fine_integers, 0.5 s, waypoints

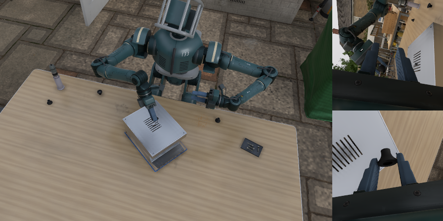R 525 -12 294, 35 42 -83, 69 48 54, 32. L 345 158 304, 1 -100 -1, 0 1 -100, 30. Base. Camera 1210 154 1332, -58 -9 -81, -23 97 6
52485,-1154,29353,12873,25838,8457,3170,34536,15814,30433,-57,22210,-22086,3014,0,0,0

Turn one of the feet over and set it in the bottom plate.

60544,999,26030,6037,25077,3433,0,34132,17001,30466,-17,22231,-22103,3014,4,0,0
